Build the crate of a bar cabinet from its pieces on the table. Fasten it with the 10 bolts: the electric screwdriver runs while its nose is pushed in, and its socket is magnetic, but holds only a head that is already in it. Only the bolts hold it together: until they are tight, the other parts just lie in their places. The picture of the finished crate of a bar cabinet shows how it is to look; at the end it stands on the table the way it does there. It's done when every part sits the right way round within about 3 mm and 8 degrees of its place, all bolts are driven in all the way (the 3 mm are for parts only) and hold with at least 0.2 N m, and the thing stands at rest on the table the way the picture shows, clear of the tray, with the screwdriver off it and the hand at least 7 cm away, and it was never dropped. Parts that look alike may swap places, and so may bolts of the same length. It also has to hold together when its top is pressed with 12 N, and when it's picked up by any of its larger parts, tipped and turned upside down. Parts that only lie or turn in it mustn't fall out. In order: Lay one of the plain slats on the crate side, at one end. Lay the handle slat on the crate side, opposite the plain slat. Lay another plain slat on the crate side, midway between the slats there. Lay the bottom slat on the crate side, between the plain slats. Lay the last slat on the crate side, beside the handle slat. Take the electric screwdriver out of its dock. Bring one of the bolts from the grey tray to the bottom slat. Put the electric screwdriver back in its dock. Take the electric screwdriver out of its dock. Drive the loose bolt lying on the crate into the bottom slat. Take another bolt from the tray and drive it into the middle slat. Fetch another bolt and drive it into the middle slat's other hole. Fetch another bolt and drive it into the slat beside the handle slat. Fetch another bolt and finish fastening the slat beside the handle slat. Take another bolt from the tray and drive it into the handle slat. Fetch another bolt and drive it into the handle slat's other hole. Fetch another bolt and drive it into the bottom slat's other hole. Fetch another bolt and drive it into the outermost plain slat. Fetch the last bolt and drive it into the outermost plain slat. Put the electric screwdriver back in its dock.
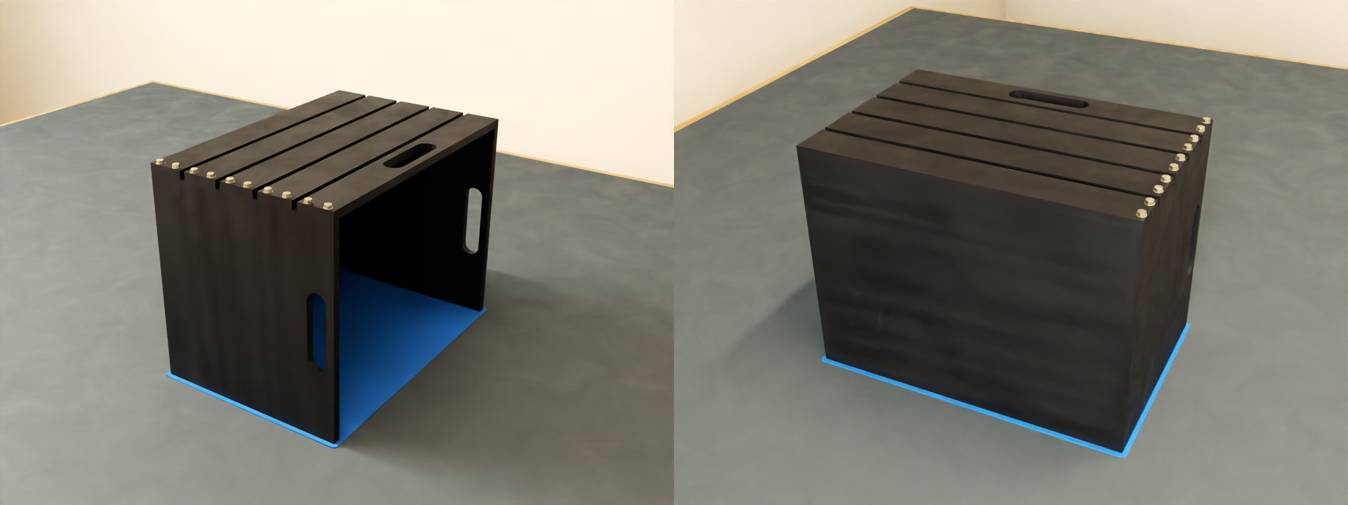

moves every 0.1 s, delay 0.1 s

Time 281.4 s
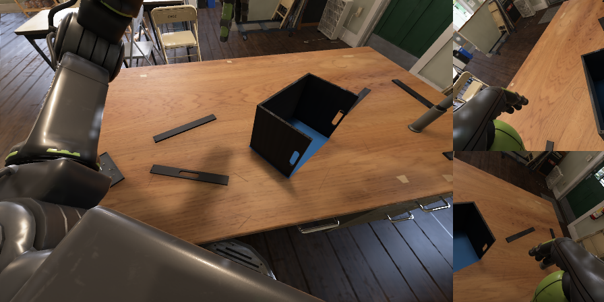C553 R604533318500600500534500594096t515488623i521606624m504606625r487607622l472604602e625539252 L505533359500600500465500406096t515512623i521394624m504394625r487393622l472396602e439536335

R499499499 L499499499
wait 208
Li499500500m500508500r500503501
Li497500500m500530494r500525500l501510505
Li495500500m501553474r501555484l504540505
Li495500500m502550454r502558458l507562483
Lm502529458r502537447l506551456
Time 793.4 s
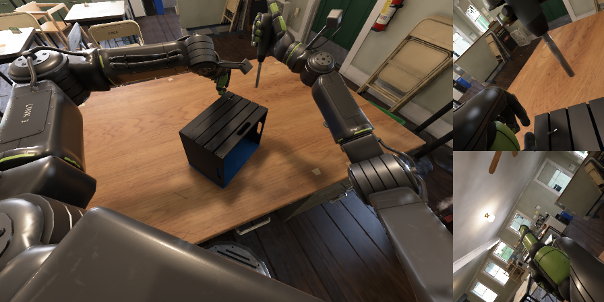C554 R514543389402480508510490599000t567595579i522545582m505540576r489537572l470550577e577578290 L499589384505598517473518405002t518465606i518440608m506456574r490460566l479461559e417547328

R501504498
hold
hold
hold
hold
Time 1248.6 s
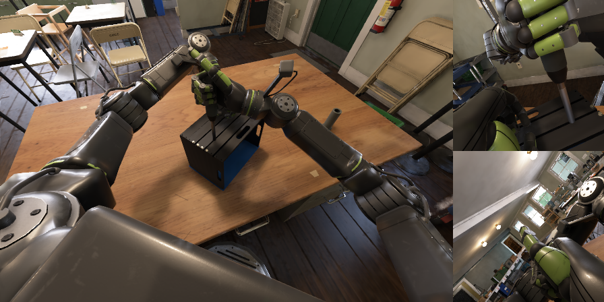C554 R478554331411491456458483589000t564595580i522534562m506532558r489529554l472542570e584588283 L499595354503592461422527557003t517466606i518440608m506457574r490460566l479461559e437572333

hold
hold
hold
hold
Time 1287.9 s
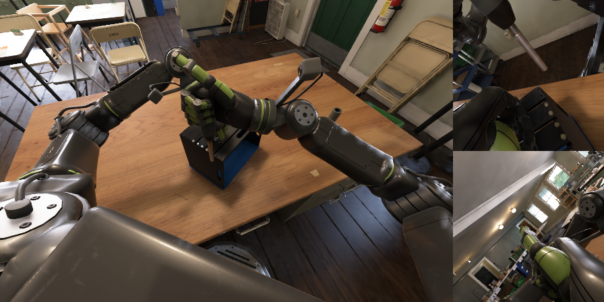C554 R479545303420491440442483580000t564595580i522534563m505532558r488529554l472542570e594582280 L491602338500600500421500561000t518461606i520449608m507457567r490459560l479460554e412578322

L501501499
hold
hold
hold
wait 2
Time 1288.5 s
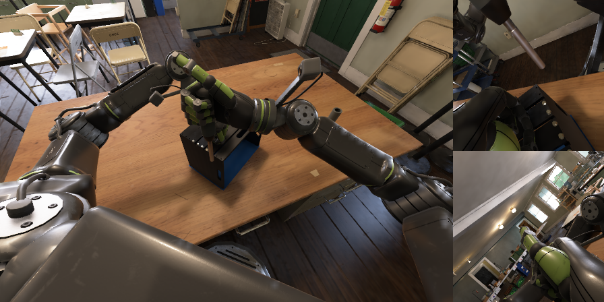C554 R479545303420491440442483580000t564595580i522534563m505532558r488529554l472542570e594582280 L491603338500600500420500561000t518461606i520449608m507457567r490459560l479460554e412578321

hold
hold
L501499499
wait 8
Lt500499499i500502498
Lt500499500i500501500
Lt500501500i500499500
Lt500504500i500496500
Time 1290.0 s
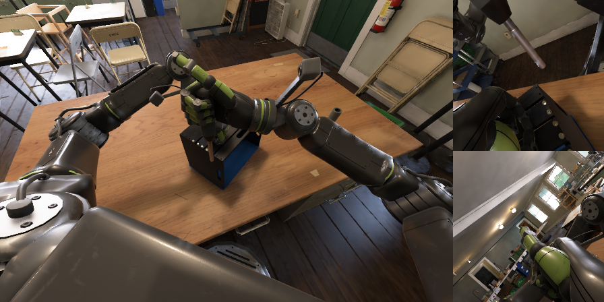C554 R479545303420491440442483580000t564595580i522534563m505532558r488529554l472542570e594582280 L491603338500600500421500561000t518461606i519449608m507457567r490459560l479460554e412578321

Lt500507502i500493500
Lt500504500i499493500m500500503r500500502l500500502
Lt500501500m500500505r500501504l501501503
Lm500500505r500501505l501502503
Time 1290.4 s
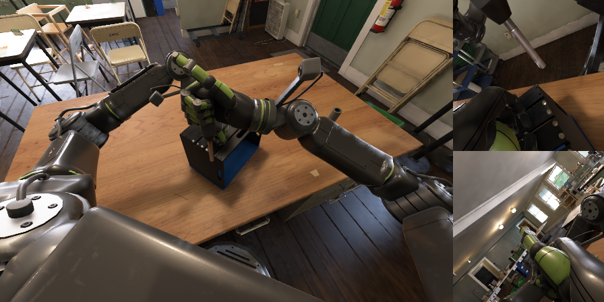C554 R479545303420491440442483580000t564595580i522534563m505532558r488529554l472542570e594582280 L491603338500600500421500561002t518466607i519442608m507457568r490459561l478460555e412578321

Lm500500504r500501503l500501503
Lr500500502
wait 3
L500496499
R501499500 L500491500
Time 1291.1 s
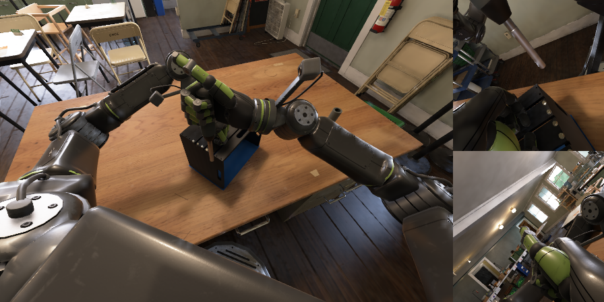C554 R479545303420491440442483580000t564595580i522534563m505532558r488529554l472542570e594582280 L491603338500600500420500561002t518466607i519440608m507457574r490460566l479461559e412578321

R500499506500501500500 L499486505502498500500
R500499514500503500500 L498483513504495499500
R499499525501505499500 L494483526506492497500e495488500
R497499535501507499500 L491484536509489496500
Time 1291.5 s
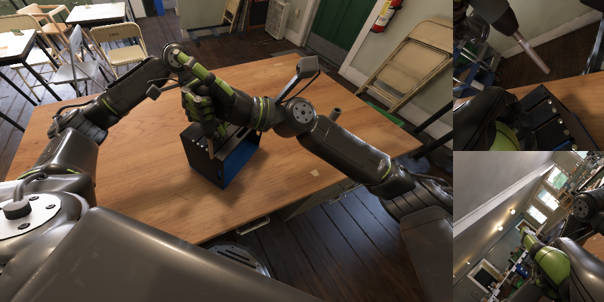C553 R479545307419490442444483581000t564595580i522534563m505532558r488529554l472542570e593583281 L490599341501600503419499558002t518466607i519440608m507457574r490459566l479461559e412576322

R497500539500508500500 L490486542510487496500
R499504537500507500500 L491489540510487496500
R500505529500506500500 L494490529508490497500
R500506521500505499500 L496493517505494498500
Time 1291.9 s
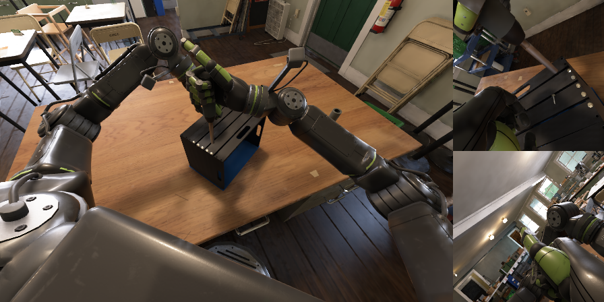C554 R478547323414490450452483586000t564595580i522534563m505532558r488529554l472542570e588584283 L486594358505599516410498543002t518466607i519440608m507457574r490459566l479461559e410573321

R500506512 L498496507503497499500
R500504506501502500500 L500498501
hold
hold
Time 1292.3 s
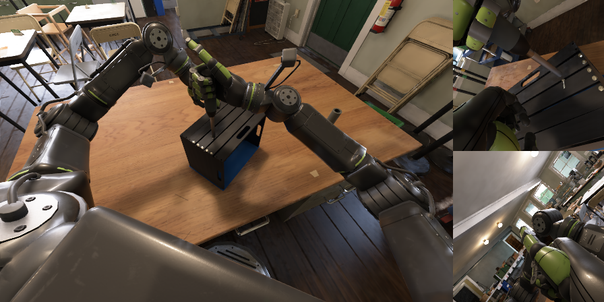C554 R477550330412490454456483588000t564595580i522534563m505532558r488529554l472542570e585585284 L485592364506598521407497537002t518466607i519440608m507457574r490459566l479461559e409572321

R501498498500500499500
hold
hold
hold
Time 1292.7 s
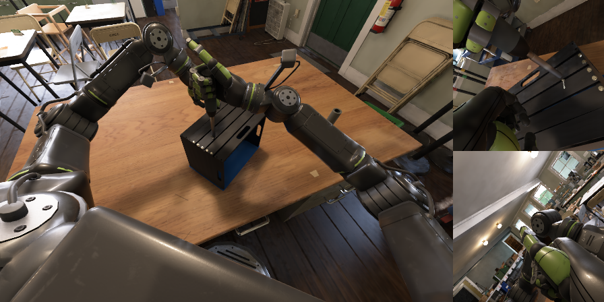C554 R478550330412490454456484588000t564595580i522534563m505532558r488529554l472542570e585585284 L485592364506598521407497537002t518466607i519440608m507457574r490459566l479461559e409572321

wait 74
R499497498 L501499497500501500500
R495494496 L502499494498502500500
R490489492e499489506 L505500489496504499500
R484483486 L508499482493507498500
R479478483 L510499477491509498500
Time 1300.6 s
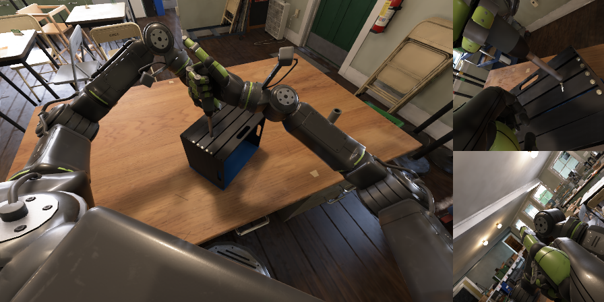C554 R475548329411490454456484588000t564595580i522534563m505532558r488529554l472542570e584583285 L486593361507598518408499540002t518466607i519440608m507457574r490459566l479461559e410573321

R476477482 L511500475489510498500
R476477482 L512501475489511498500
R477478483 L512501475489511498500
R479479484 L511500478490509498500
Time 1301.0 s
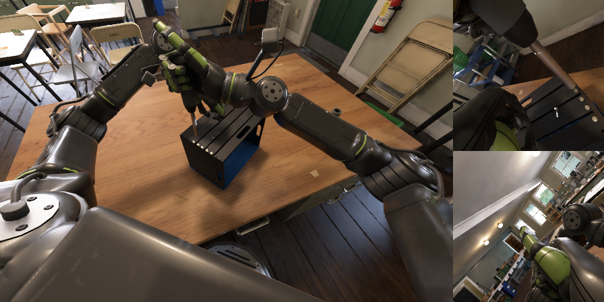C554 R465539323412490454456484588000t564595580i522534563m505532558r488529554l472542570e582573290 L491593351512599502415509552002t518466607i519440608m507457574r490459566l479461559e413575323

R485484488 L508500484493506498500
R491490492 L504499490496504499500
L502499495
R500498497
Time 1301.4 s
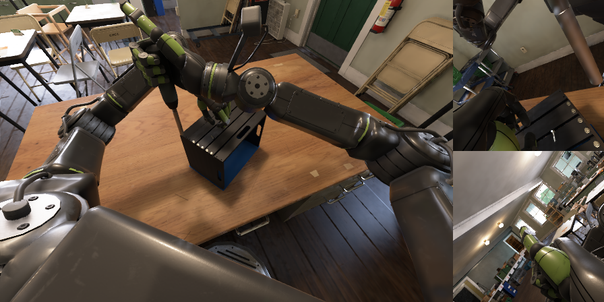C554 R458533318411491454456484588000t564595580i522534563m505532558r488529554l472542570e580563293 L494594344514599490421517559002t518466607i519440608m507457574r490459566l479461559e416577324

R501499498
hold
hold
hold
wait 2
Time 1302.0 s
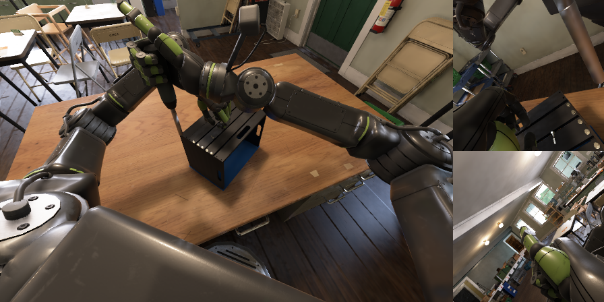C554 R458533318411491455456484588000t564595580i522534563m505532558r488529554l472542570e580562294 L494594344514599490422517560002t518466607i519440608m507457574r490459566l479461559e417578324

L501499498
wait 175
R501498498
R505498496 L499499499499496500500
R511497492 L498499499498491500500
R521496486 L496499499497484500500
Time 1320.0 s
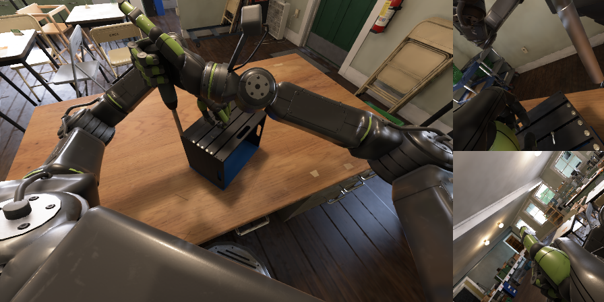C554 R459533317411491455456484588000t564595580i522534563m505532558r488529554l472542570e580562293 L494594344514598489419518556002t518466607i519440608m507457574r490459566l479461559e416578323

R529496481 L494499500496477501500
R534496478 L493500500495471501500e470494482
R535496478 L493500501495469501500
R528496482 L493500501494469500500
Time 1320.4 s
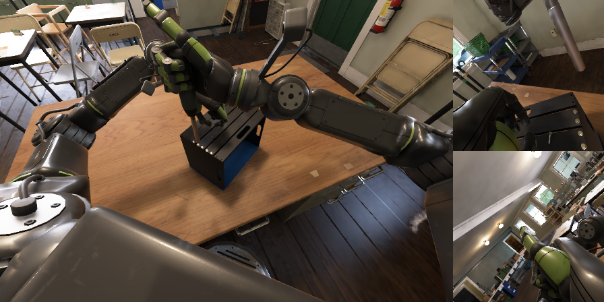C554 R471532310411491455457484589000t564595580i522534563m505532558r488529554l472542570e592560288 L491594344517598488405519523002t518466607i519440608m507457574r490459566l479461559e406577318

R519497487 L493500501494468500500
R510498492 L493500500495469500500
L493499500495472500500
L495499500496477500500
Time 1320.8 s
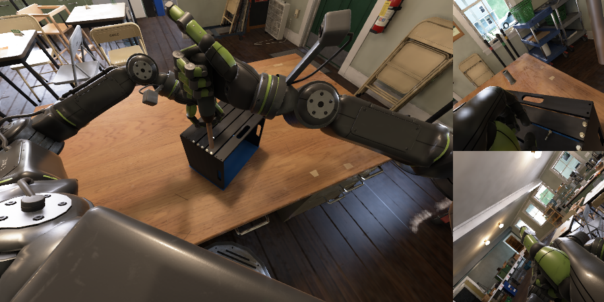C553 R478531306411491455457484589000t564595580i522534563m505532558r488529554l472542570e601560283 L488594345522597489405519477002t518466607i519440608m507457574r490459566l479461559e394572309

L497499500497484500500
L499499499499492500500
hold
hold
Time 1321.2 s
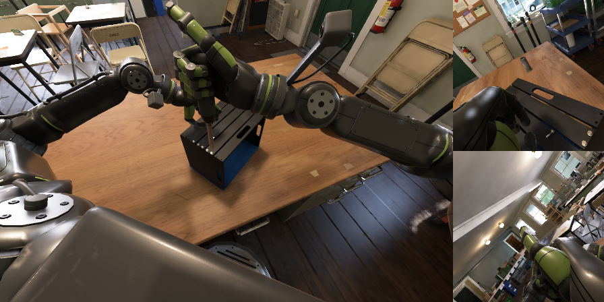C553 R478531306411491455456484589000t564595580i522534563m505532558r488529554l472542570e601560283 L487594346524597490411518458002t518466607i519440608m507457574r490459566l479461559e390569305

L500499499500500501500
hold
L501499499500500500500
hold
hold
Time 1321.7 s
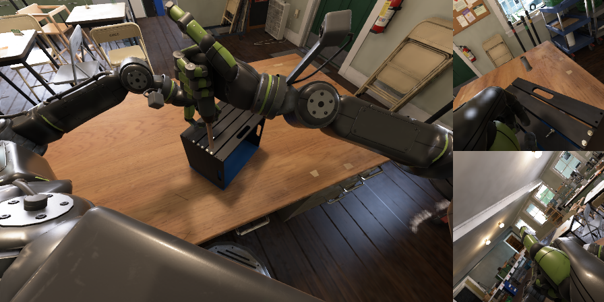C553 R478531306411491455456484588000t564595580i522534563m505532558r488529554l472542570e601560283 L487594346524597490411517458002t518466607i519440608m507457574r490459566l479461559e390569305

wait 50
L502501496500497500500
L504505492500493500500
L505511489500489500500
L507515488500487500500
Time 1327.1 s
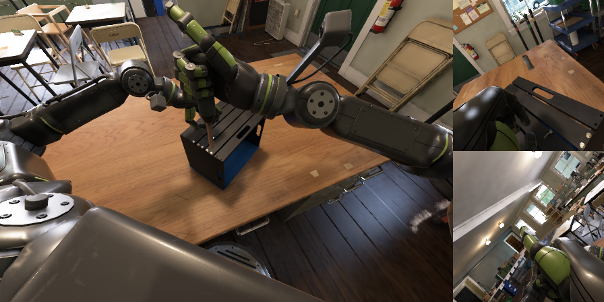C554 R478531306411491455456484588000t564595580i522534563m505532558r488529554l472542570e601560283 L487596345524597491413517453002t518466607i519440608m507457574r490459566l479461559e389568304

L506515489500489500500
L504513493
L502510497
L501507499
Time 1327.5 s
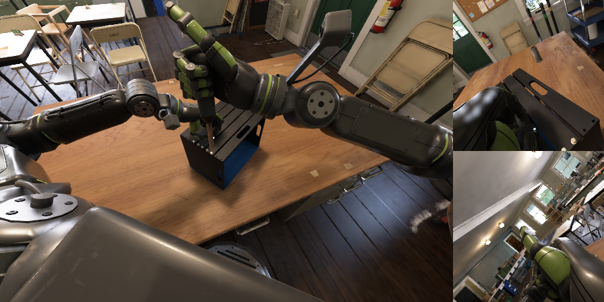C553 R478531306411491455456484588000t564595580i522534563m505532558r488529554l472542570e601560283 L489602341525597494421517442002t518466607i519440608m507457574r490459566l479461559e388569302

hold
L500501499
hold
Lt499501501
Lt499497501i500505500
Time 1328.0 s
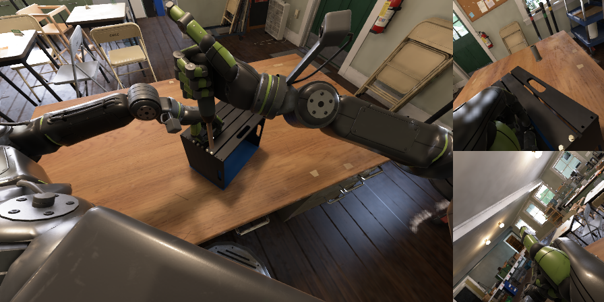C553 R478531306411491455456484588000t564595580i522534563m505532558r488529554l472542570e601561283 L489604341525597494421517442001t518465606i519440608m507457574r490459566l479461559e388570302

hold
L500501500i500505500
Lt500498501i501505500
hold
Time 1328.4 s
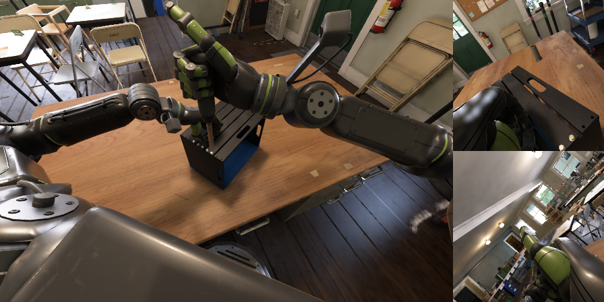C553 R478531306411491455456484588000t564595580i522534563m505532558r488529554l472542570e601561283 L489604342525597494421517442000t518461606i519446608m507457574r490459566l479461559e388570302

Lt500498500
L501501499t500501499i500502498
Lt500500499i500503498m500500497r500500498l500499498
Lt500498499r500500497l501500497
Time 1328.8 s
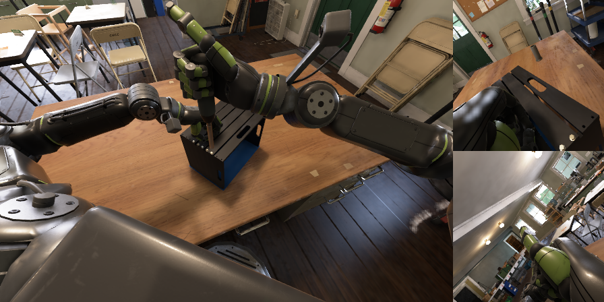C553 R478531306411491455456484588000t564595580i522534563m505532558r488529554l472542570e601561283 L489604342525597494421517442000t518461606i519448608m507457574r490459566l479461559e388570302

Lt500498500m500500497l501500497
Lm500500497r500500497l500499498
Lm500500497
Lr499499498l500499499
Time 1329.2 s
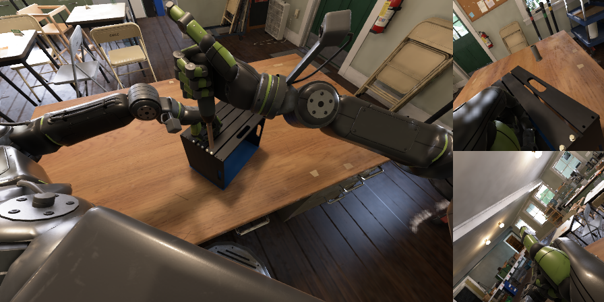C553 R478531306411491455456484588000t564595580i522534563m505532558r488529554l472542570e601561283 L489604342525597494421517442000t518461606i519448608m507457570r490459562l479460556e388570302

Lm500500498r499499498l500500499
hold
hold
hold
hold
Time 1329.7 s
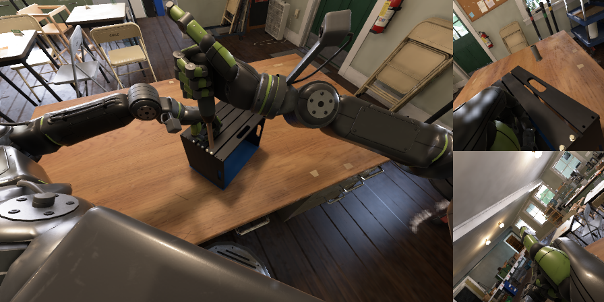C553 R478531306411491455456484588000t564595580i522534563m505532558r488529554l472542570e601561283 L489604342525597494421517442000t518461606i519448608m507457567r490459560l478460554e388570302

hold
hold
hold
L500499499
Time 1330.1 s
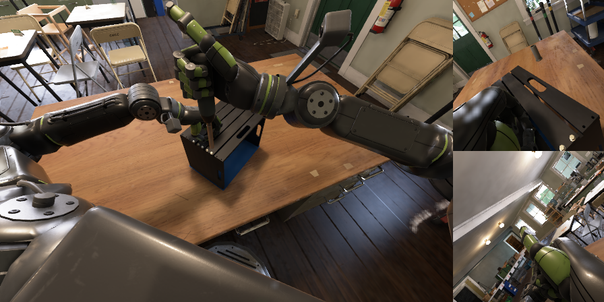C553 R478531306411491455456484588000t564595580i522534563m505532558r488529554l472542570e601561283 L489604342525597494421517442000t518461606i519448608m507457567r490459560l478460554e388570302

L500496499
L501491499
L501487498t500498499
L501487498
